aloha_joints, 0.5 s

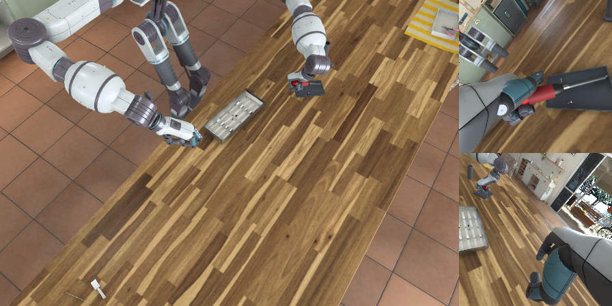R joints 70 96 -65 104 109 -44 -30, 558 -581 284, 0 0 -100, 86 51 0, 17, tips 25 32 133, 26 85 135, 9 55 93. L joints 79 22 -78 69 85 -97 -152, 713 63 42, 19 -23 -95, 94 -22 25, 0, tips 84 -118 98, 31 -41 84, 7 -41 72. Torso joints 521. Base. Camera 1125 -1093 1469, -30 42 -86, 82 58 0
[1.373, 0.381, -1.355, 1.200, 1.475, -1.690, -2.659, 0.00, 0.084, -0.118, 0.098, 0.031, -0.041, 0.084, 0.007, -0.041, 0.072, 1.230, 1.675, -1.134, 1.822, 1.898, -0.776, -0.531, 0.15, 0.025, 0.032, 0.133, 0.026, 0.085, 0.135, 0.009, 0.055, 0.093, 0.521, 0.000, 0.000, 0.000]

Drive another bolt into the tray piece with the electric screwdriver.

[1.388, 0.385, -1.364, 1.222, 1.492, -1.696, -2.640, 0.00, 0.083, -0.117, 0.099, 0.032, -0.042, 0.079, 0.007, -0.047, 0.070, 1.229, 1.676, -1.135, 1.821, 1.899, -0.775, -0.533, 0.15, 0.025, 0.032, 0.133, 0.026, 0.085, 0.135, 0.009, 0.054, 0.093, 0.522, 0.000, 0.000, 0.000]
